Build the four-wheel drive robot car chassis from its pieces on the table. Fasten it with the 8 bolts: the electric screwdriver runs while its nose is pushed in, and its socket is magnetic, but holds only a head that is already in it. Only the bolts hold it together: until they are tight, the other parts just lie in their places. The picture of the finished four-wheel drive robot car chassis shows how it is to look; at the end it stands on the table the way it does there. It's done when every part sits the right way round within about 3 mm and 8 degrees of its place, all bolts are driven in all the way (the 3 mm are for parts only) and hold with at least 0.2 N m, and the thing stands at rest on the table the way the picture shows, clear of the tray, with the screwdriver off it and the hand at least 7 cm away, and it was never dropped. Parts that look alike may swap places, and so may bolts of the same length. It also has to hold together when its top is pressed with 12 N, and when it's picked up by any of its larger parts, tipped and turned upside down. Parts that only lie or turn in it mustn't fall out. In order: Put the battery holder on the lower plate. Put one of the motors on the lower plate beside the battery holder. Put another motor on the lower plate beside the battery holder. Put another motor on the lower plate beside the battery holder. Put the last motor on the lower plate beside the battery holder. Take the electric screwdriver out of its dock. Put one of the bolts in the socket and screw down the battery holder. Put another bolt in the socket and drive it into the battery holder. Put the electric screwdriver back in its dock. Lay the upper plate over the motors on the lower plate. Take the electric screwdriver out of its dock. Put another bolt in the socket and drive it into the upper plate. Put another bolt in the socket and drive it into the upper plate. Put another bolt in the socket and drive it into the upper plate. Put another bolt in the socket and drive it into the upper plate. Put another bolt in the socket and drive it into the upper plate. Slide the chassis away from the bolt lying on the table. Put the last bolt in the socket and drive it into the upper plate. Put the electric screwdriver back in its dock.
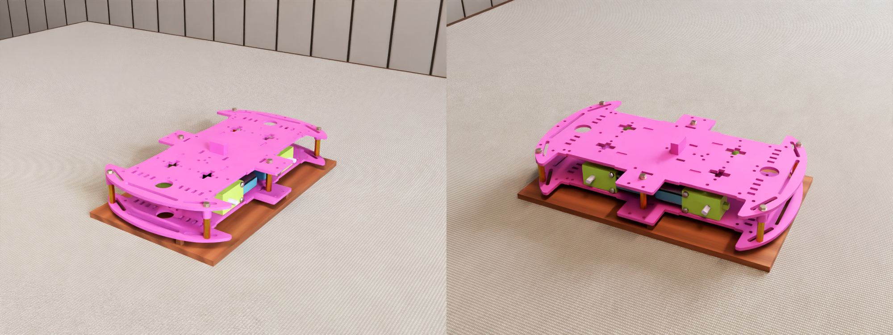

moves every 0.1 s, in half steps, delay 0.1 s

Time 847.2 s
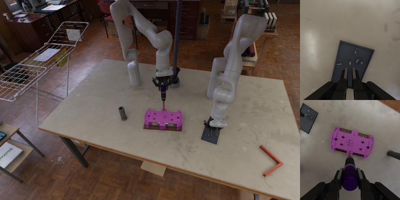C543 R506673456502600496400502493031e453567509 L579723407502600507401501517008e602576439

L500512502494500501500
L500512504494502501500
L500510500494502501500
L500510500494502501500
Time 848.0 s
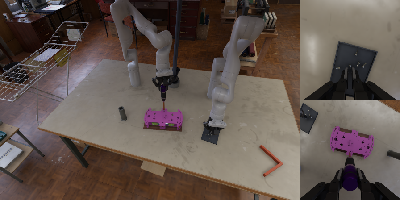C543 R506673456502600496400502493031e453567509 L579728408502600500402502518008e599577438

L500508498
L500510500
L500510500
L500510500
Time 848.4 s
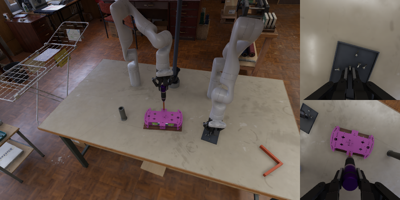C543 R506673456502600496400502493031e453567509 L579729408502600500402502518008e598578437

L500500500
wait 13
R500494500
R500482500 L500502500
R500468500 L500502500500500500492
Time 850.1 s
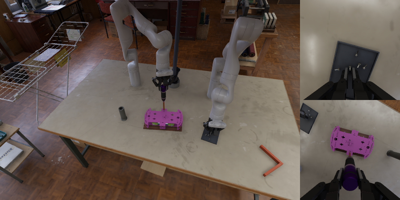C543 R506672456502600496400502493031e453567509 L579729408502600500402502518008e598578437

R500452500
R500456498
R500474500
R500494500 L500496500
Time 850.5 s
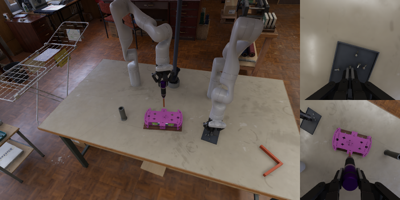C543 R506664456502600496400502493031e453566512 L579729408502600500402502518002e598578437

L500484500
L500472500
L500468500
L500474500
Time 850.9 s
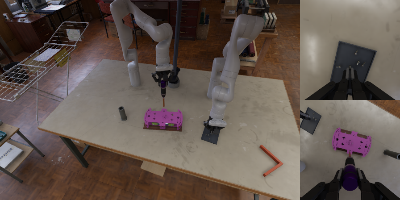C543 R506664456502600496400502493031e453566511 L579726408502600500402502518002e599576439

L500486500
hold
hold
hold
hold
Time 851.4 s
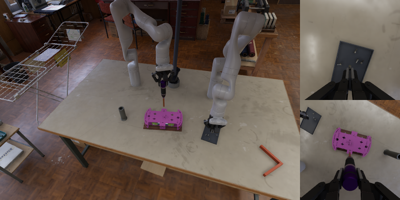C543 R506664456502600496400502493031e453566511 L579723408502600500402502518002e600574442

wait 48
L500494500
L498482498500502502500
L489470485494506503500
L475468468486514505500
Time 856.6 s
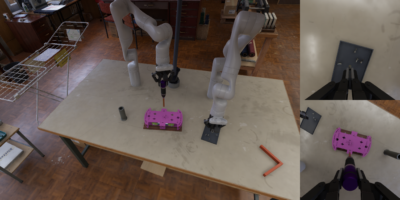C543 R506664456502600496400502493031e453566511 L579722408501600500402501519002e601574443

L457466452479524508500
L444464437473532513500
L431464428467536515500
L424468433467538517500
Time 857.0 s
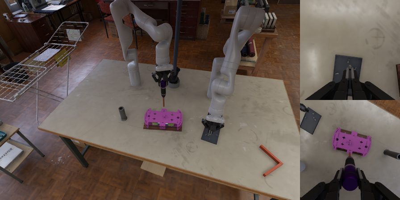C543 R506664456502600496400502493031e453566511 L571714398495599486406500534002e602571448

L415472444468538519500
L409480452468538521500
L405490467470536525500
L402496479474536526500
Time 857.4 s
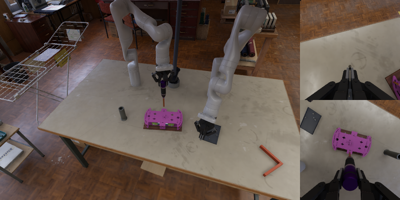C543 R506664456502600496400502493031e453566511 L553708386476592468419499559002e604571447

L401498491476536526500
L400500501478536526500
L403500511480534528500
L406502523483532530500
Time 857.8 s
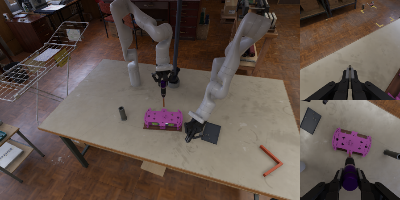C543 R506664456502600496400502493031e453566512 L532706384452579463437499578002e606577437

L411502534485532530500e504556437
L414500544487532529500
L418496552489532529500
L425494557491532529500
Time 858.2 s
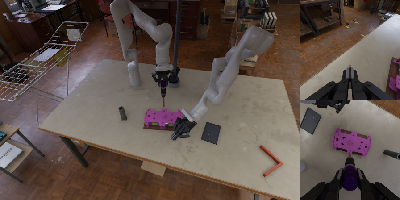C543 R506664456502600496400502493031e453566512 L512705390429563468457498590002e606588425

L433490560493530531500
L440488566495530531500
L446484571495530531500
L450482573497530528500
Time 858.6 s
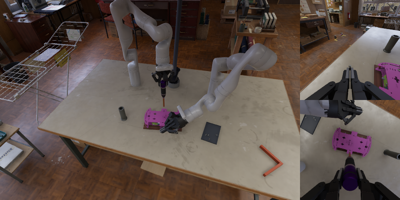C543 R506664456502600496400502493031e453566512 L498703403413545482479497598002e610602413

L456482572498528526500
L462484566498526524500
L471486553498520520500
L481490536499514514500
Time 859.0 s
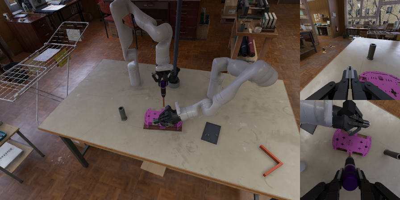C543 R506664456502600496400502493031e453566511 L489699418404527499499498600002e612617405

L490494521501510508500
hold
hold
hold
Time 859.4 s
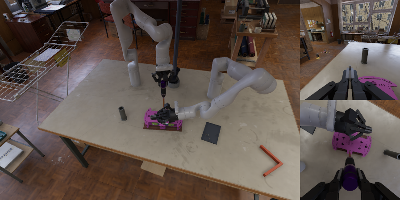C543 R506664456502600496400502493031e453566511 L486697423402521507506498600002e613623402

hold
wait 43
R498494498
R495484494500502500500
R491468489500504500500
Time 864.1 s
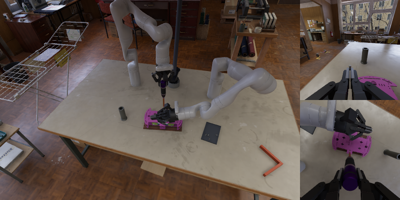C543 R506664456502600496400502493031e453566511 L486697423402521507506498600002e613623402

R486450481500506500500
R479434472500510500500
R472422462500514500500
R465424451500518500500
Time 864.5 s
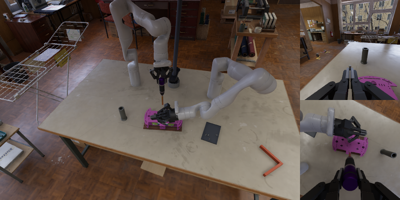C543 R503654452502600496400502497031e453566512 L486697423402521507506498600002e613623402

R456440436500522500500
R447464425500526502500
R442486419500528500500
R447502425500526500500
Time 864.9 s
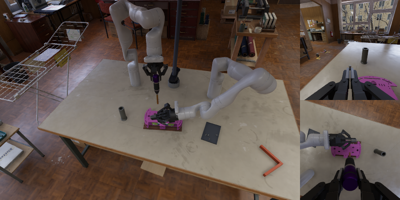C543 R494641439501600495401502513031e453569505 L486697423402521507506498600002e613623402

R454512436500522500500
R470516455500514500500
R484518475498508502500
R495516492
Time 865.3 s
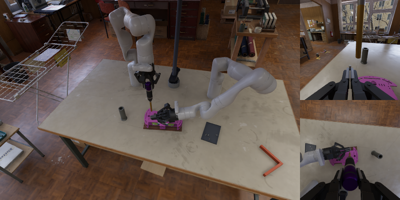C543 R484643426501600496404502528031e452575496 L486697423402521507506498600002e613623402

R500508500
hold
hold
hold
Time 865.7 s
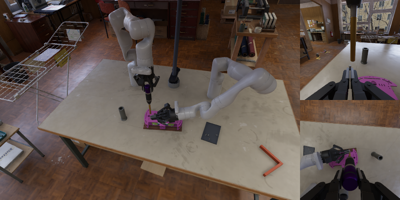C543 R484646425500600495404501530031e452575496 L486697423402521507506498600002e613623402

hold
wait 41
R500504496
R497510492
R495516490
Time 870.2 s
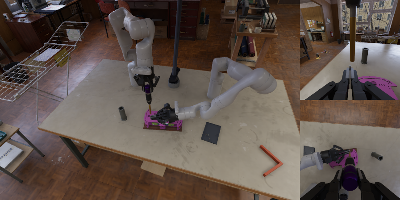C543 R484646425500600495404501529031e452575496 L486697423402521507506498600002e613623402

R497514494
R500512498
R500510500
R500506500500492500500
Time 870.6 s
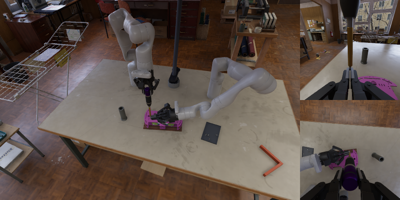C543 R483650424500600495404501529031e452576495 L486698423402521507506498600002e613623402

R500502500500478498500e488502495
R500502500500466500500
R500502500500462500500
R500502500500462500500
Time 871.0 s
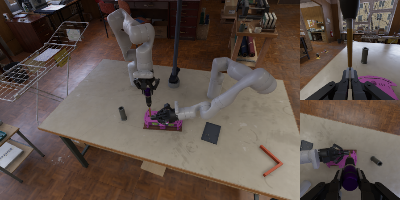C543 R483650423501600495401501512031e450576494 L486698423402521507506498600002e613623402

R502500500500462498500
R502500500500462500500
R502498500500462500500
R502498500500462498500
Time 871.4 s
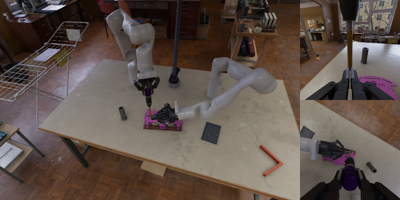C543 R484650423502600496401501484031e449576493 L486698423402521507506498600002e613623402

R500500498500462498500
R502500500500462498500
R504498500500462500500
R502498500500464498500
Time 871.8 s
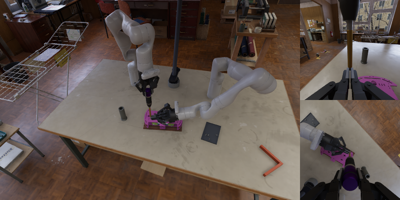C543 R484650423503600497410501457031e448577493 L486698423402521507506498600002e613623402

R502500500500464498500
R500498500500462498500
R502498500500462498500
R500498500500462498500
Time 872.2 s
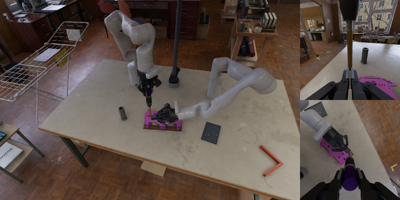C543 R484650423504600498425501434031e447577492 L486698423402521507506498600002e613623402

R502500500500462498500
R502500500500474498500
R500500500500494498500
R500498500500508498500e494502497
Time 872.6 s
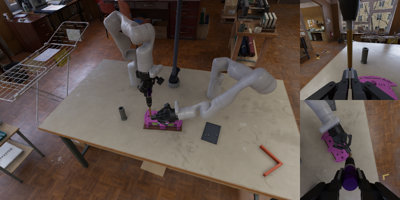C543 R485650423504600499441502419031e445578491 L487698423402521507506498600002e613623402

R502500500500512500500
R502500500500508500500
R500500500500504498500
hold
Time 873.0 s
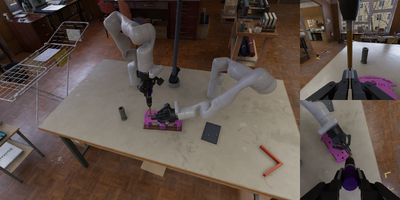C543 R485650423504600499436501423031e445578491 L486698423402521507506498600002e613623402

L498498500
hold
hold
hold
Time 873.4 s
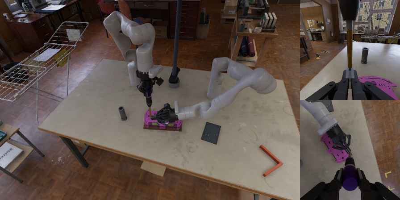C543 R484650423504600499435501424031e445578491 L486698423402521507506498600002e613623402

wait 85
L500500500500500500514
L500500500500500500507
hold
hold
hold
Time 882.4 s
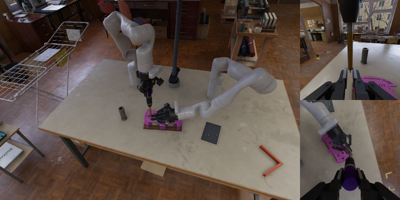C543 R485651423505600499436502424031e445578491 L486697423402521507506498600013e613623402

hold
R500496500 L502500500
R500492500 L508498499
R500488500 L518496498
R500486500 L530494497
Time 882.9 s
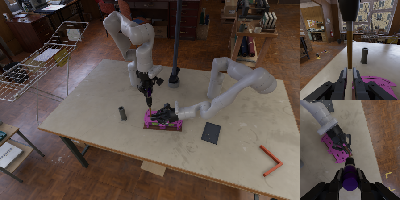C543 R485650423505600499436502424031e445578491 L487697423402521507506498600013e613623402

R500490500 L538494497500498498500
R500494500 L546498494499496492500
L549504491501494486500
L553510487500490476500
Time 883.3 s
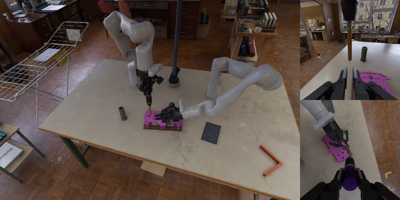C543 R485648423505600499436502424031e445578491 L494696422403523505505498600013e620619405

R504500500 L555514489499488468500
R512506503 L557514487501484466500
R527514506 L561514486501484466500
R545526510 L561512490503484464500
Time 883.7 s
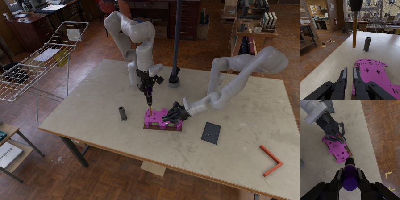C543 R486649423505600499435502424031e446578491 L506699419409542497495498600013e621602415

R561538512 L565510488503484464500
R570550514 L567508488503486464500
R561554512 L565506486505486465500
R537546509 L553504491505488471500
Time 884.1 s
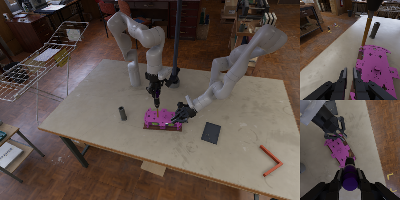C543 R497657425504600499435502424031e450579489 L519702417424564488484499599013e620585430

R514538503 L545504492504490476500
R502530500 L541502492504492478500
R500526502 L541502490504490480500
R498518500 L541504490506490479500
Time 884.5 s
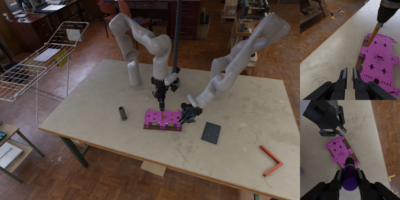C543 R502666427504600499436502424031e452581488 L529703415438577485476499597013e627580437

R498514500 L541504492506492479500e538512499
R498510500 L547506490506490477500
L557508491509488471500e501492512
R500498500 L569510490513484467500
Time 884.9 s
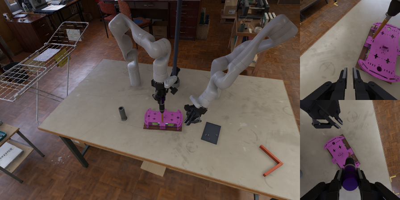C543 R502670427505600499436502424031e452581487 L539704413452586484469500595013e635582438

L573512489513484467500
L571516487513484465500
L571522487515484465500
L571526487517484466500
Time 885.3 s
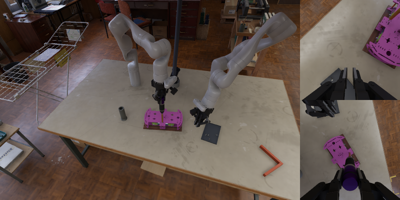C543 R502670427505600499436502424031e452581488 L554707410476596488458500591013e633580439

L573534489519484466500e474524458
L565542490517486468500
L551552491512490475500
L533552493507494483500
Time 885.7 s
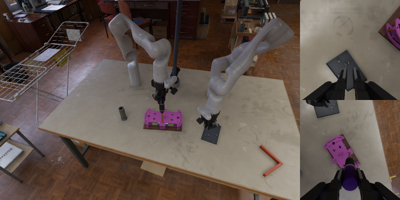C543 R502670427505600499436502424031e452581488 L569714407499600499448500585013e628584432

L516542499503496492500
L506528499
L500512500500500498500
L500504500
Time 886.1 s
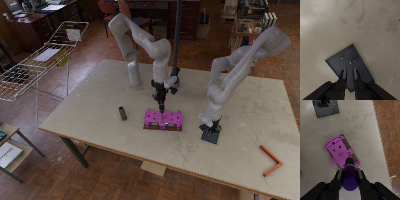C543 R502670427505600499436502424031e452581488 L573723407506600503445501583013e624589426

hold
L500500500
hold
hold
hold
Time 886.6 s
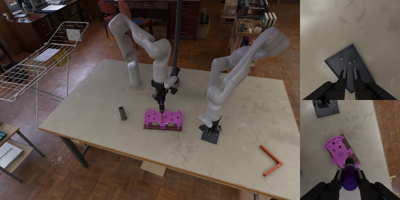C543 R502670427505600499436502424031e452581488 L573723407507600503445502583013e623589426

hold
hold
hold
hold
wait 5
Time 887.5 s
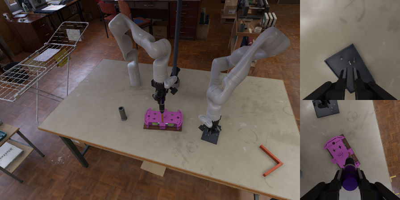C543 R502670427505600499436502424031e452581488 L573723407507600503445502583013e623589426

hold
hold
hold
hold
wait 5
